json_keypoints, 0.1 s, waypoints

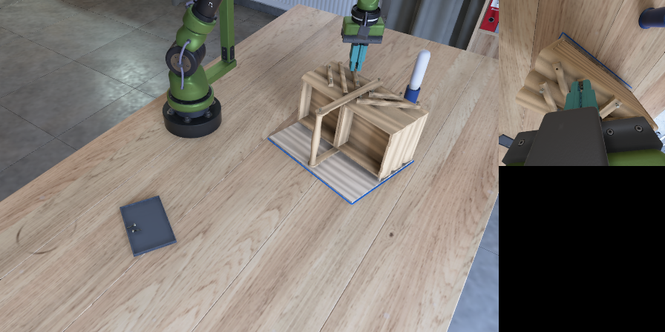R 371 248 955, 0 0 -100, 85 53 0, 6. Camera 708 -728 1533, -41 59 -69, 82 57 1
{"arm": {"points": [370.5, 247.6, 1074.7, 359.8, 240.7, 954.7, 382.0, 254.5, 954.8]}}

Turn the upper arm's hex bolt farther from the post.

{"arm": {"points": [370.6, 247.7, 1073.6, 361.0, 246.6, 953.6, 380.9, 248.5, 953.6]}}
